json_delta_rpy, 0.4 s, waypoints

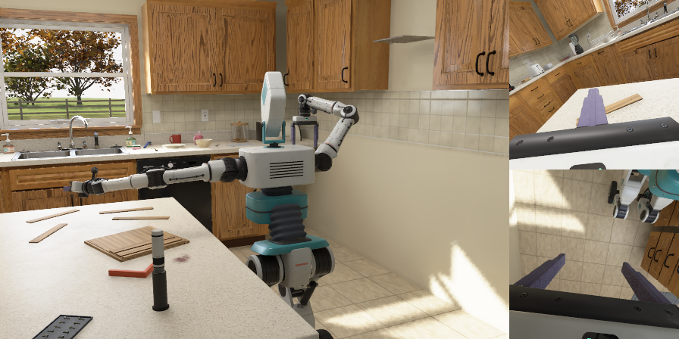R 382 -333 312, 0 0 -100, 1 100 0, 128. L 496 915 155, 82 55 -14, 50 -82 -27, 0. Base. Camera -1856 888 594, 91 -37 -16, -38 -92 -1

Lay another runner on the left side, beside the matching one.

{"left": {"position": {"x": -68.7, "y": 52.4, "z": -69.5}, "rotation": {"roll": -16.7, "pitch": 2.7, "yaw": 23.1}}}
